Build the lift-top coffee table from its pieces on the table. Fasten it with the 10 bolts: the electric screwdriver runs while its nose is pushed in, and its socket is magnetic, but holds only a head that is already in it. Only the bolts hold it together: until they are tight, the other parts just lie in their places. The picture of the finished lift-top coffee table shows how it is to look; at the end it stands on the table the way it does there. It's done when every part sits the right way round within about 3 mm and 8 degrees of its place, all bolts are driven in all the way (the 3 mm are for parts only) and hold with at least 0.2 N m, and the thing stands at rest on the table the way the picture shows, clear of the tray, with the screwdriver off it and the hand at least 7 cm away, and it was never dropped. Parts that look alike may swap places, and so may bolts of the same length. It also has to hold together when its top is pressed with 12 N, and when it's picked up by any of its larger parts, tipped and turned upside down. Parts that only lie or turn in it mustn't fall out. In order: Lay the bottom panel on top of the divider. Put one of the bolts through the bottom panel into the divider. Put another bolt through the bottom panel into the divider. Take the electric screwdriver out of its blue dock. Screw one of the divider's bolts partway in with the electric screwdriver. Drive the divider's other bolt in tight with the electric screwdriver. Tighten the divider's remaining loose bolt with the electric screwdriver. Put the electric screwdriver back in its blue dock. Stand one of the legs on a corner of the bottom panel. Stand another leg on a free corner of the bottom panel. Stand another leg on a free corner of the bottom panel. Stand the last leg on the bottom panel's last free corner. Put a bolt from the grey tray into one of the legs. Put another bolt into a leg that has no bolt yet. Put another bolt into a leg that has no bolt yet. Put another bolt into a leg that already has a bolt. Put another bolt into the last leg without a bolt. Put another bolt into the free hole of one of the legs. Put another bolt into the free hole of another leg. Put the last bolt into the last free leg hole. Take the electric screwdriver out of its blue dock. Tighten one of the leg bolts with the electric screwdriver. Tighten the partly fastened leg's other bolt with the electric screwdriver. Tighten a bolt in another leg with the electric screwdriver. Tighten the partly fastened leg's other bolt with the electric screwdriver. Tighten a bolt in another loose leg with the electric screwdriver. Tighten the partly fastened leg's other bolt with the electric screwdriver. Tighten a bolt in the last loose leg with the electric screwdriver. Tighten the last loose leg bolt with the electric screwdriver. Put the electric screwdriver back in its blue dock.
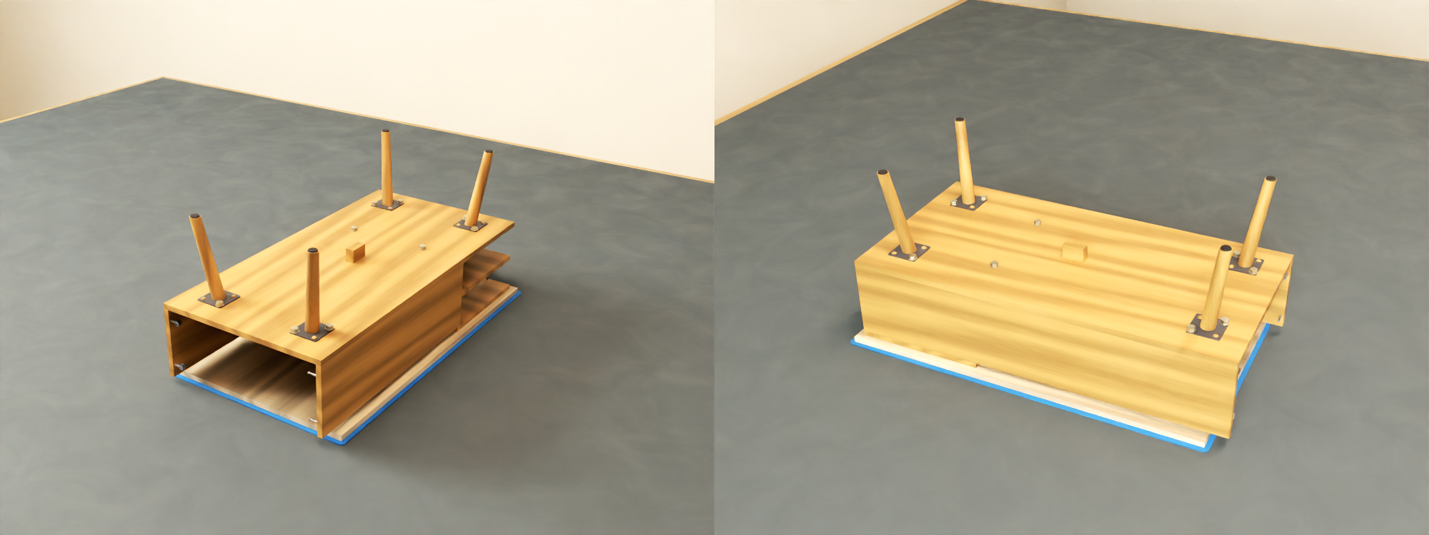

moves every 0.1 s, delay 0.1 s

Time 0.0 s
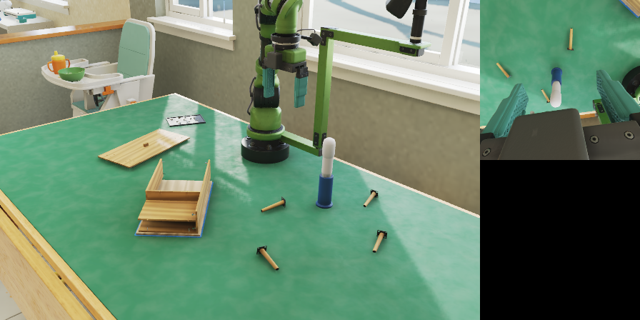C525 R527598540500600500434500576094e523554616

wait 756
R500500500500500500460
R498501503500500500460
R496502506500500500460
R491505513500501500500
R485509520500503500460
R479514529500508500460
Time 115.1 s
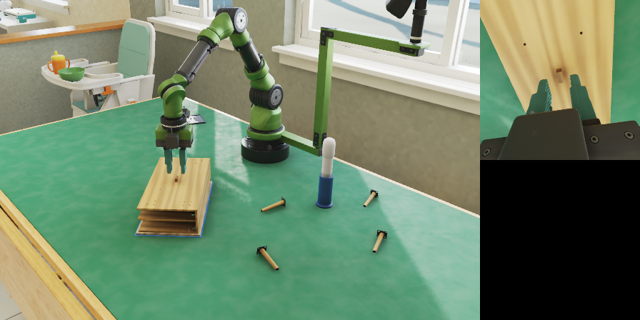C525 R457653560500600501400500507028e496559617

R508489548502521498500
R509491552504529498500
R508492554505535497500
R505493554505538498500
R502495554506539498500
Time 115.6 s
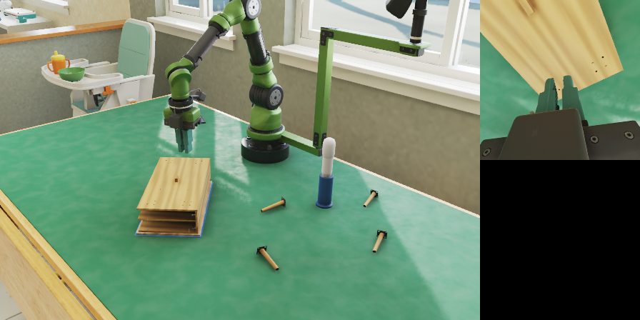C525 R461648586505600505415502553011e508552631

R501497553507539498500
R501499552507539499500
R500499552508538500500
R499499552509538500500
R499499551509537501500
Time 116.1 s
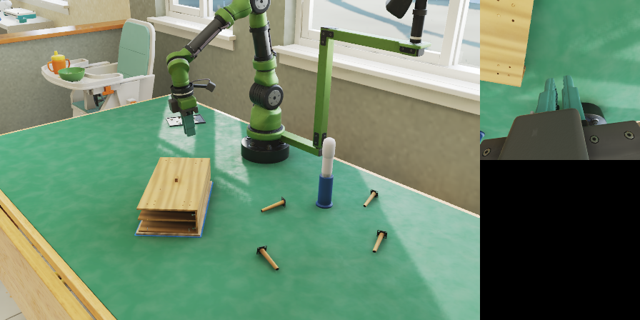C525 R461647614512599511471493595011e513550639

R499500551509537501500
R499500553509537501500
R498500554510536502500
R497500553511536503500
R497500553512537503500
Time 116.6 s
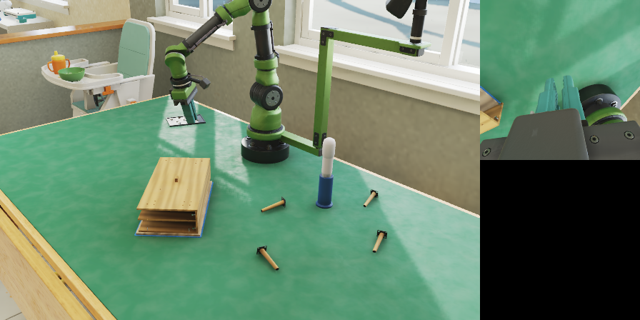C525 R461647642519597516538477590011e514549643

R498499553512537503500
R499498554513536504500
R498498555514536505500
R497499554514537505500
R497501553514537505500
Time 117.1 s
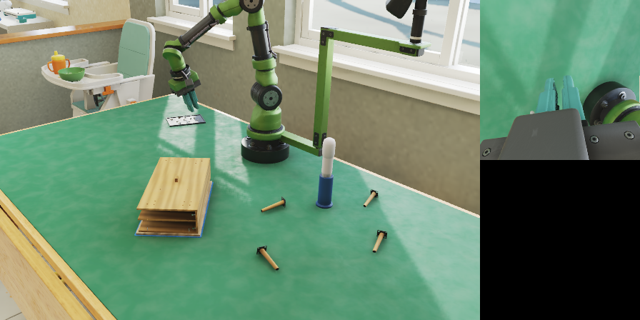C525 R460646671526594523587467537011e507550644

R497505552515537506500
R495510549516536507500
R492516546517536507500
R489522543517535508500
R487526542517533508500
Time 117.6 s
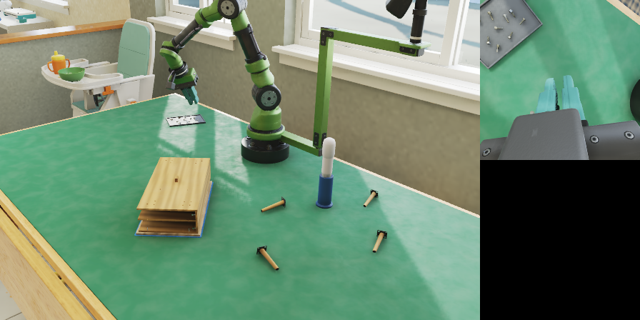C525 R457652698534590528591477465011e488557644

R486529540515530508500
R486531538513524507500
R486530535509516505500
R488526527505509503500
R492520517
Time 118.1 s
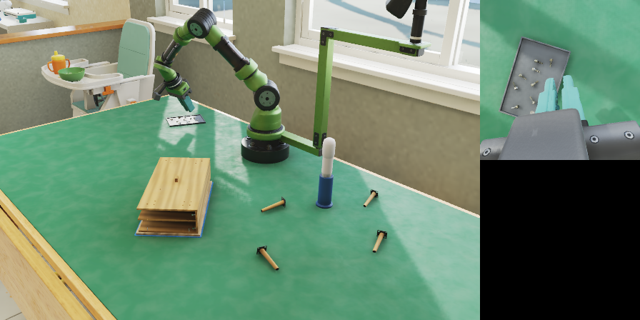C525 R451667718538587532566498425011e467573651

R495516508501500501500
R497513503
R498509500
hold
hold
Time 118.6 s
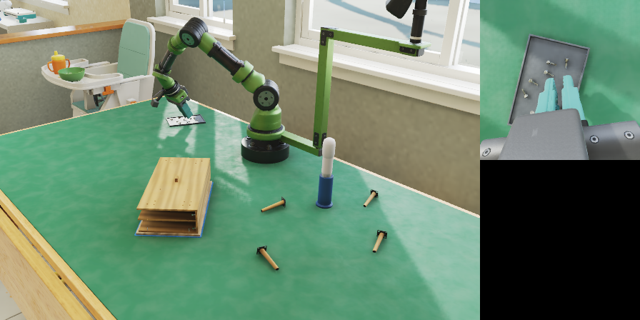C525 R449674722538587533565500424011e464577652

hold
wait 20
R500502500500501500500
R501504500
R501505499500501500500
R501505499500501500500
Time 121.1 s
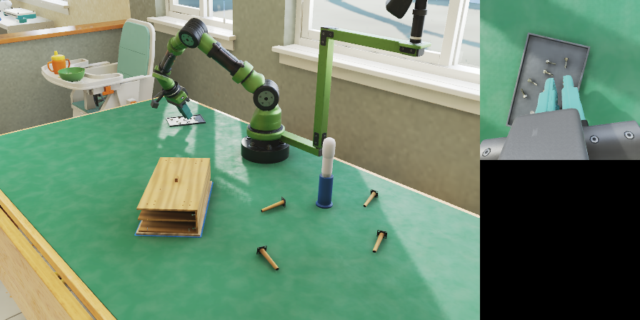C525 R449675722538587532565500424011e463578653

R501505500500501500500
R502505500500501500500
R502505500500501500500
R501505500500501500500
R501504501500501500500
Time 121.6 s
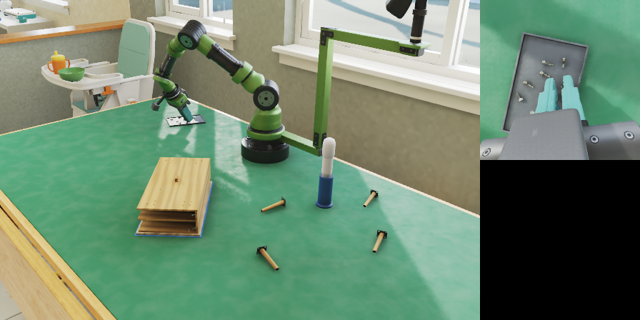C525 R450678722539587532563500423011e462579653

R500502500
R500502500
hold
R501503500
hold
R500500500
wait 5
R500500500500500500489
hold
hold
hold
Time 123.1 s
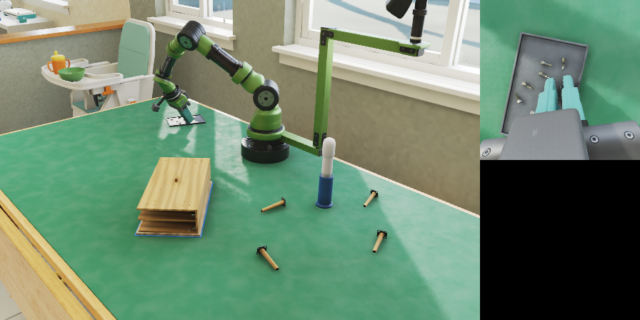C525 R450678722539587531563500422006e462579653

hold
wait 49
R501499500
R501496500
R500493500
R501489499
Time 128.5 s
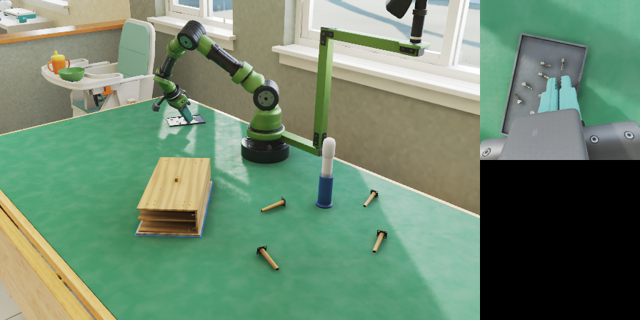C525 R450677722539587531563500422006e462578653

R503485495
R507482484499498500500
R511479474497495500500
R514476466495491500500
R515474461492487501500
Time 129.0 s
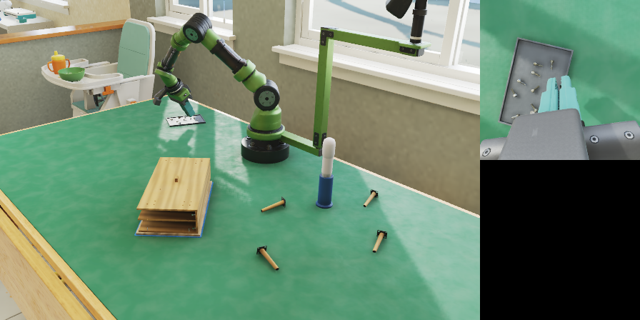C525 R454667714536588531567498426006e473567646

R516476459490482501500
R516479457490478502500
R514482453490476502500
R511485450490475502500
R506489448491474502500
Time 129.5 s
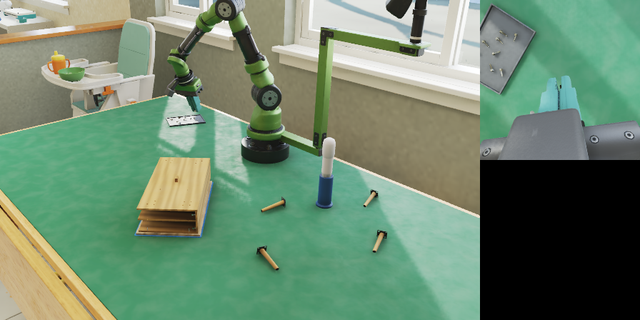C525 R461656690522594527590492457006e503551643

R502493447492474503500
R500497446493474503500
R499500445494474503500
R500501445495474504500
R501500446495474504500
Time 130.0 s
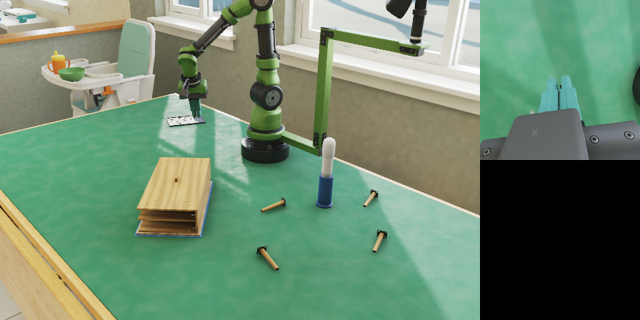C525 R462653662504598522600495505006e522549648

R501500447496474505500
R502500448498475505500
R504500448499475505500
R505500447499474505500
R506500445500475506500
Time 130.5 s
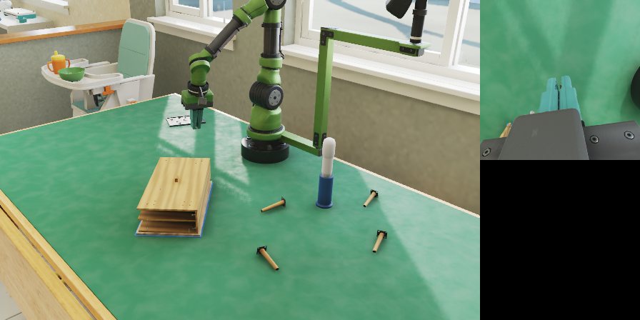C525 R464653634486598516587504550006e527549651

R507499445501475506500
R509499447502475506500
R511499448502475506500
R512499448503476507500
R511499447505477507500
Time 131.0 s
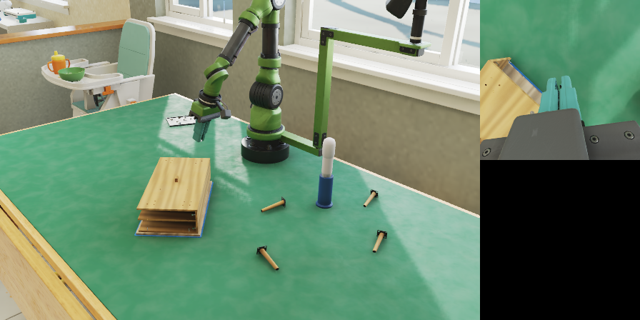C525 R469653606469595509554509584006e524549646

R507499446506477507500
R503500445506477507500
R500501446505479507500
R498502448505483506500
R495503451504487505500
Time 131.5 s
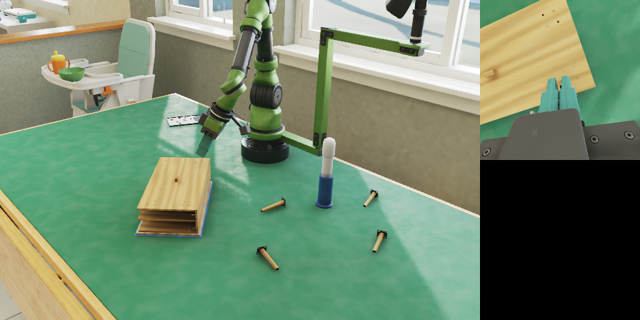C525 R471653577454589504516504599006e515551628

R495504458503492503500
R496504468501495502500
R498505477
R499509488
R500511496500500500500
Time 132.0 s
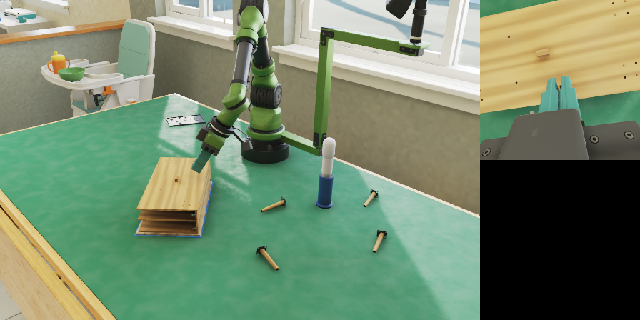C525 R469655559450587502505500600006e511556615

R500509500
R500506500
R500504500
R500503500500500500515
R500501500500500500505
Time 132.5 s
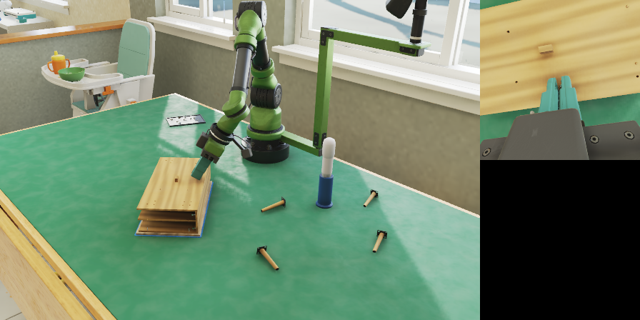C525 R469659558450587502505500600006e510557613

hold
R500500500
hold
hold
hold
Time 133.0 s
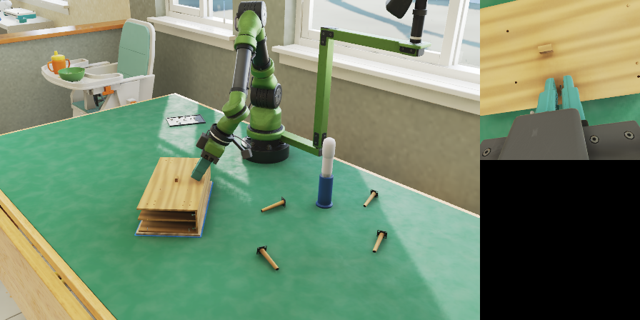C525 R469660558450587502505500600011e510557613

hold
R500500500500500502500
R500498501500500507500
R501498501501500512500
R501498500501500516500
R501498500501500518500
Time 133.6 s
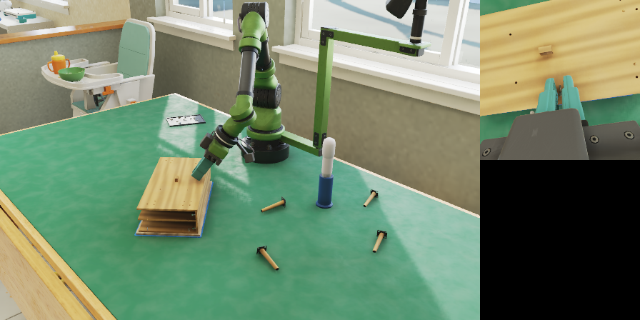C525 R469659559437578503505500600011e513558610

R501498500501500519500
R502498499501500519500
R502499500501501519500
R502499500501500518500
R501498500501500518500
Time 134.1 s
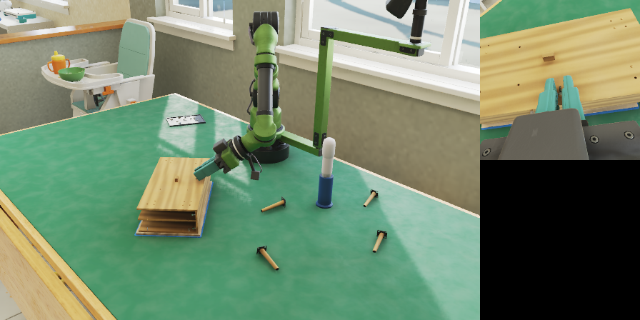C525 R470658559415552505505500600011e520564599

R501498500501500518500
R501499499500500517500
R501500499500500514500e508516483
R501500500
hold
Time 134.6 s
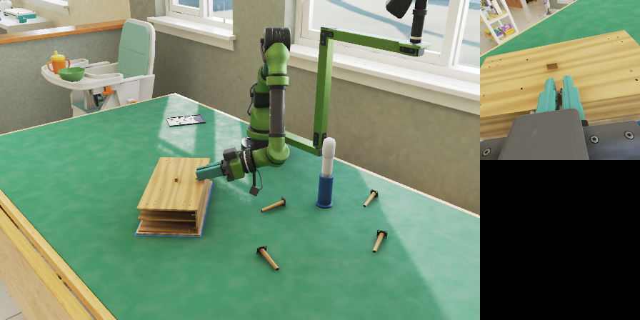C525 R471658559404528505505500600011e526572590

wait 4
R500501500
R500502500
hold
R500501500
R500502500
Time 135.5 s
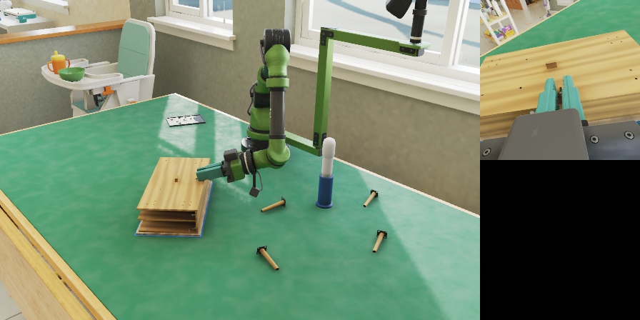C525 R471658559404528505506500600011e526572589

hold
R500500500
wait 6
R500500500500500500489
hold
hold
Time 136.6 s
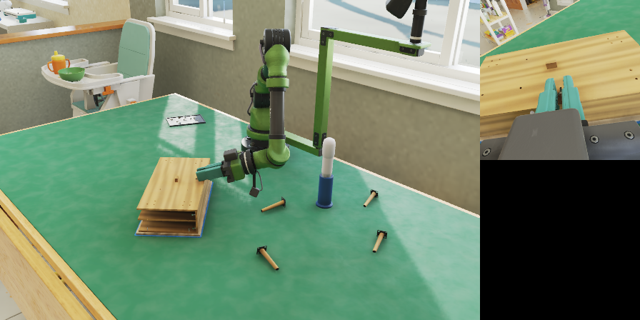C525 R471658559404528505505500600007e526572589

hold
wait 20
R500497500
R500494500
R499492499498501498500
R498491498493502495500
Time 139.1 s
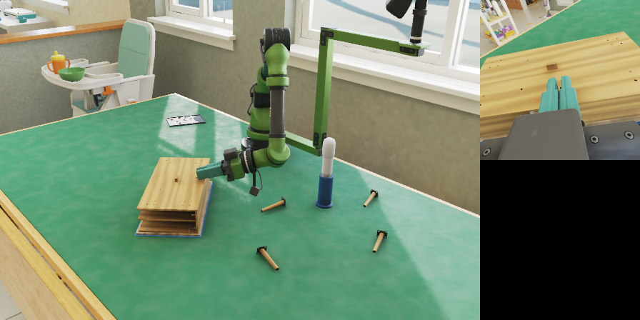C525 R471656559404529505506500600006e526570591

R497493496485504490500
R497495495479507484500
R496497494477510481500
R496498494477511480500
R497498494477513481500
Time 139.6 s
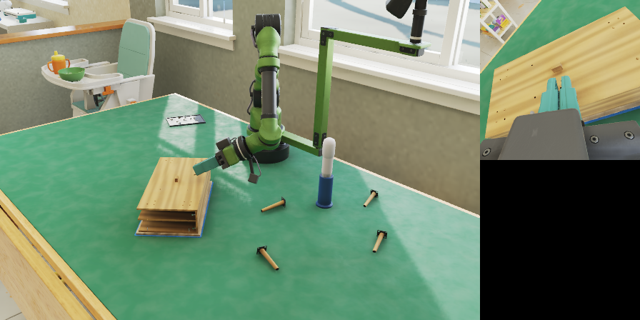C525 R469654556415553503522529593006e518561603

R497498494478514481500
R497498493480515480500
R497499493481517480500
R497499493482518480500
R497498494484519479500
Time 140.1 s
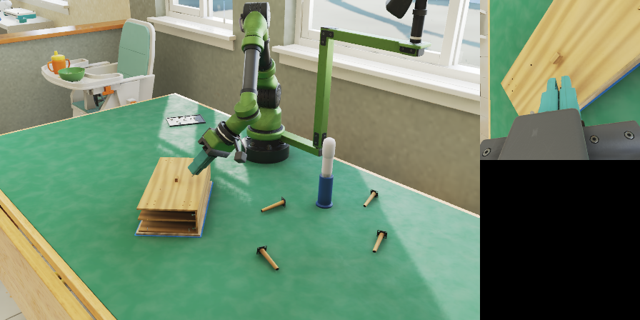C525 R467653553440580499560546566006e511557613

R498498493486520479500
R498498493487521479500
R498499493489521479500
R497499494490522478500
R498499493492523478500
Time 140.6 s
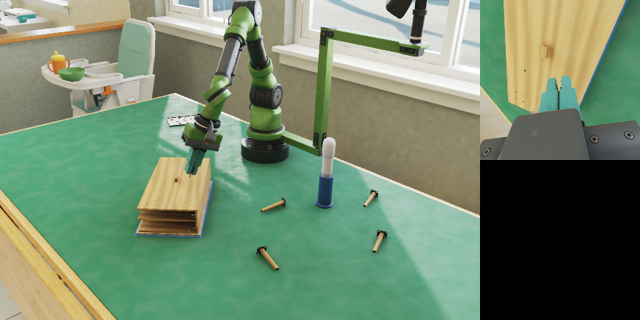C525 R466652549474596494593527526006e503557616

R499500493494521480500
R500505493496516484500
R499510495498511490500
R499512497499505495500
R499512499
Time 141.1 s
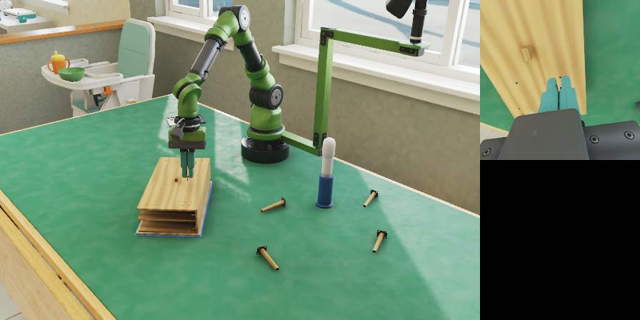C525 R465654545499599490600500495006e495561613

R500509500
R501506500
hold
hold
hold
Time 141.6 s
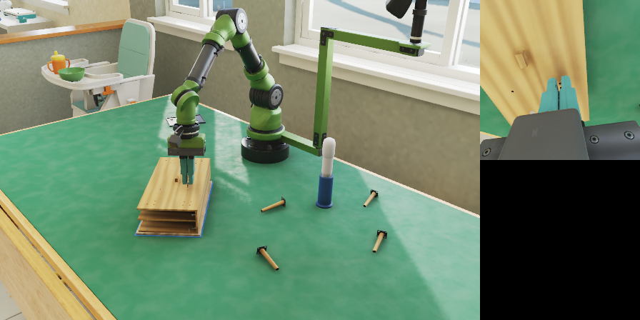C525 R465657545500599489600500495006e495562612

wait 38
R499501500500500499500
R499502500500500498500
R499503500500500497500
R500504501500500497500
R500504501
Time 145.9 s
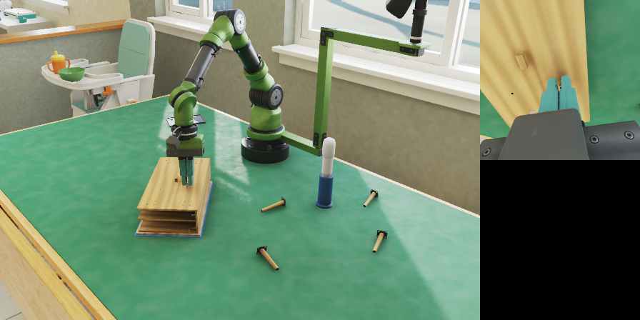C525 R465658545504599489600496495006e493563612

R500503501500500499500
R500502500
R500502500
R500502500
R500502500
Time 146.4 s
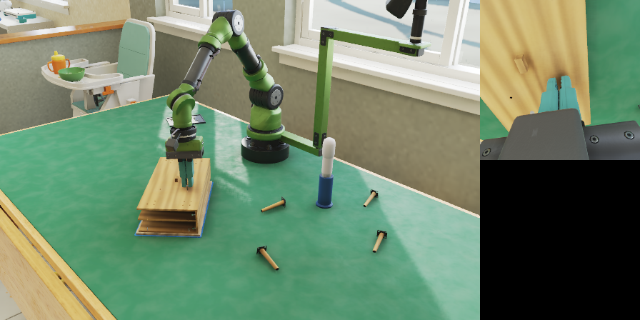C525 R465660546504599489600495495006e492563612

R500502500
R499503500
hold
hold
R500500500
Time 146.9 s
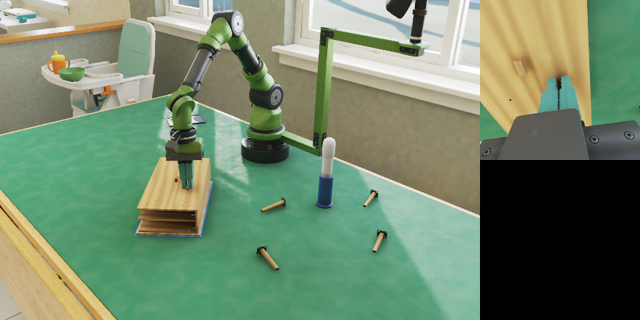C525 R465661545504599489600495495006e492563611

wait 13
R500500500501500500514
R500500500501500500505
hold
hold
hold
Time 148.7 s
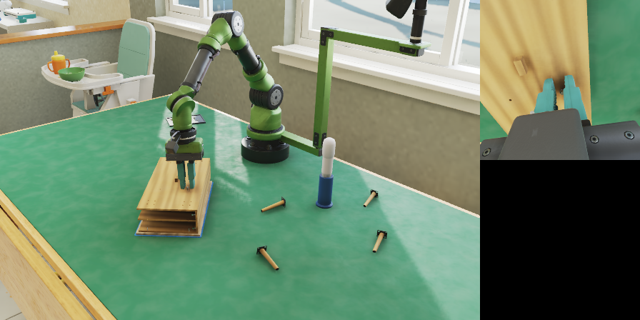C525 R465661545504599490600495495011e492564611

hold
hold
hold
hold
hold
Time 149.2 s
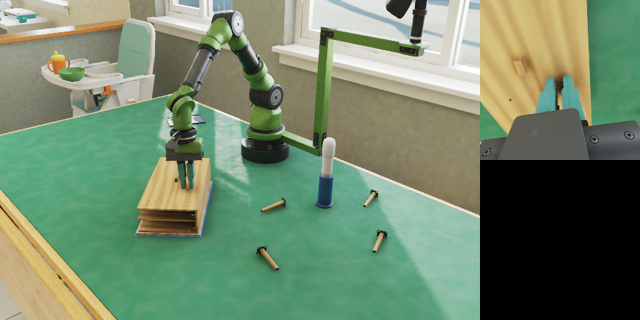C525 R465661545504599490600495495011e492564611

hold
hold
hold
hold
hold
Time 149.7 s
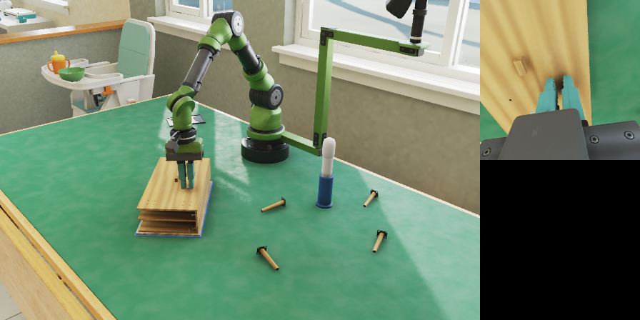C525 R465661545504599490600495495011e492564611

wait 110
R500499500
R500495500
R500491500
R500488500
R499488505
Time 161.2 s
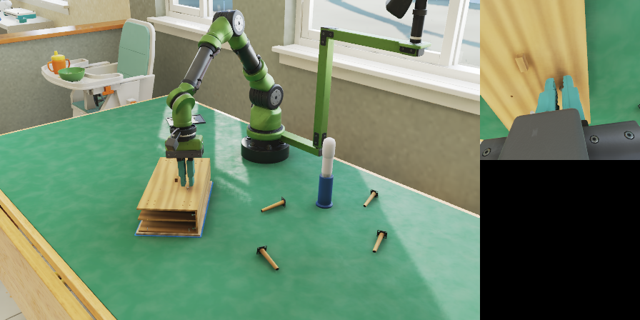C525 R465657545504599490600495495011e493563612

R499492516
R499496528501501499500
R499498540502501499500e507487524
R499500549503501499500
R499503554505501499500
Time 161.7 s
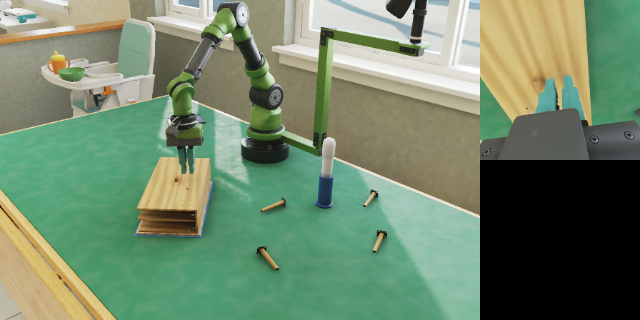C525 R464655562505600492600494494011e497557622

R498504556507501499500
R496504556508501499500
R493504555508501499500
R492504555508501499500
R491505554508501499500
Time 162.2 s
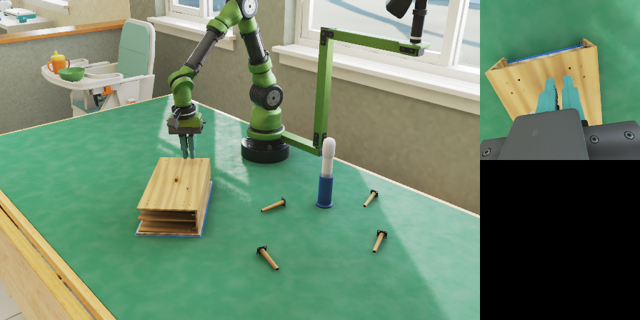C525 R462657592507600505599494491011e503553632

R491506553509502499500
R491506553509502499500
R491505553508501499500
R491504554508501499500
R491504554508501499500
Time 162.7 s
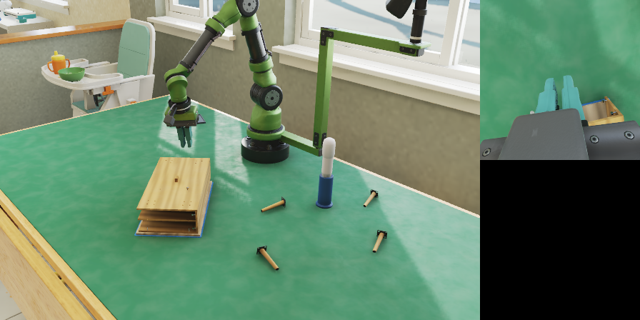C525 R457660621509598519599494487011e503552636

R492504555508501499500
R492505554508502500500
R493505554508502500500
R493504555509501499500
R493503555509501499500
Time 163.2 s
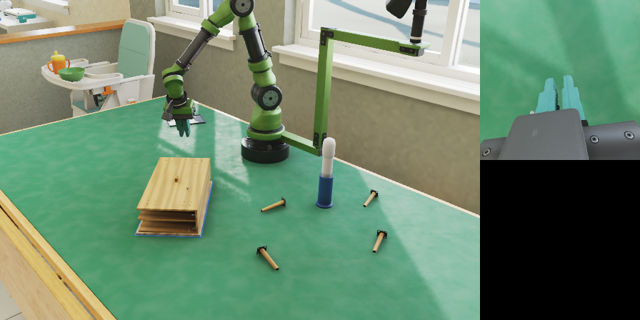C525 R453663650511594532598494484011e500552639

R494503554508501500500e488503509
R494504553508501500500
R494503553508501500500
R493502554508501500500
R493501554508501500500
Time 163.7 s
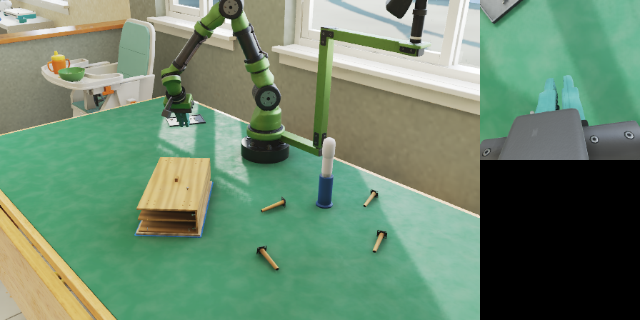C525 R450664679513588545598496481011e493555644

R493502554509501500500
R493503554509501500500
R491503554508501501500
R489504554507501501500
R486505554507501500500e475517517
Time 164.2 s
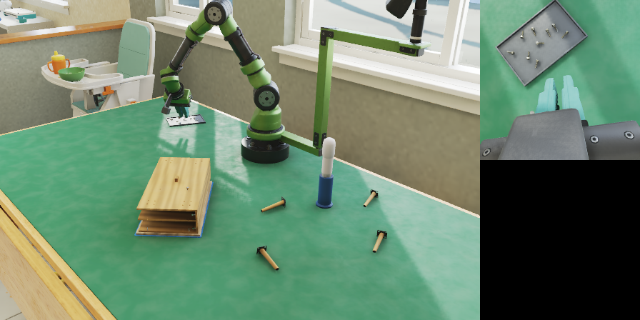C525 R446666709514581557598498478011e482561649

R484507553506501500500
R485507547504500501500
R487506539503500501500
R490506529
R494507518
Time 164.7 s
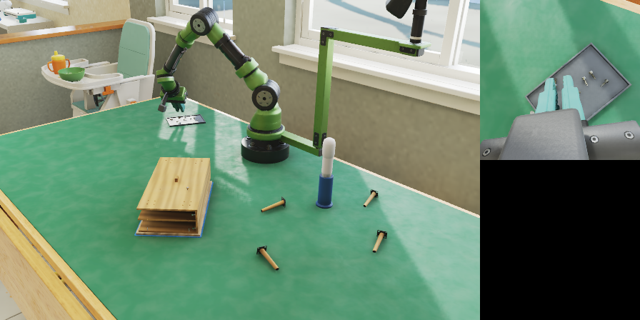C525 R440669732515577562597500476011e471570658

R496508509
R498509503e492507498
R499508500
hold
hold
